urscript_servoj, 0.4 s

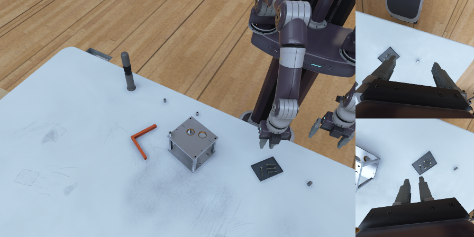R joints -26 49 20 67 0 43 -1, 506 28 961, -1 0 -100, -44 90 0, 24. L joints 4 13 48 99 0 20 0, 379 213 968, 0 -1 -100, -7 100 -1, 94. Torso joints 809. Base. Camera 1123 4 1863, -50 -29 -81, -50 87 0
servoj([-0.4462, 0.8626, 0.3562, 1.1655, -0.0004, 0.7538, -0.0098]) # right
rq_move(189) # right
servoj([0.0654, 0.2257, 0.8380, 1.7214, 0.0074, 0.3538, -0.0029]) # left
rq_move(0) # left
set_torso([0.809])
set_base([0.000, 0.000, 0.0000])

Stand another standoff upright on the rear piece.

servoj([-0.4481, 0.8618, 0.3564, 1.1661, -0.0010, 0.7538, -0.0071]) # right
servoj([0.0679, 0.2252, 0.8384, 1.7220, 0.0069, 0.3531, -0.0048]) # left
set_base([-0.003, 0.009, 0.0003])
